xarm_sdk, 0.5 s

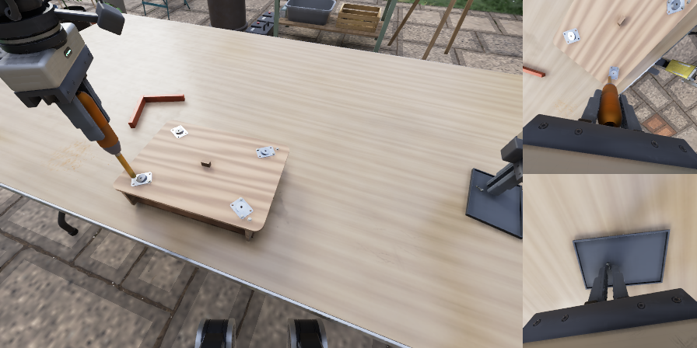R 407 -509 21, 0 0 -100, -89 45 0, 10. L 399 255 200, 1 -1 -100, -98 -18 -1, 30. Base. Head 0 52. Camera 114 0 439, 62 0 -79, 0 -100 0
right.set_servo_cartesian([406.8, -509.2, 21.2, 179.9, 0.0, -116.6])
right.set_gripper_position(77)
left.set_servo_cartesian([399.4, 254.9, 200.0, -179.7, -0.5, -79.8])
left.set_gripper_position(235)
base.move(0.0, 0.0, 0.0)
head.move(0.0, 52.0)

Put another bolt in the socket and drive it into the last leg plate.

right.set_servo_cartesian([407.1, -509.5, 13.1, 179.9, 0.0, -116.6])
right.set_gripper_position(46)
left.set_servo_cartesian([399.5, 254.9, 192.2, -179.9, -0.6, -79.9])
left.set_gripper_position(3)
head.move(-0.1, 52.0)
